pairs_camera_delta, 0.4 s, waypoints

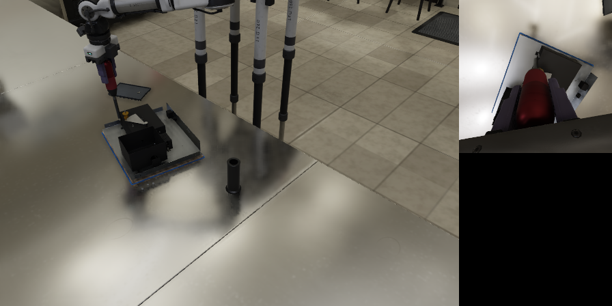R -390 -248 1267, 1 75 66, 39 -61 69, 35. Base. Camera 856, 0 -77 -64

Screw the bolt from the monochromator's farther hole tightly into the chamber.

position x=+34 y=-17 z=-52 rotation rx=+0.0 ry=-0.1 rz=+0.2 grip=-10 | base forward=+0 left=+0 turn_left=+0.0
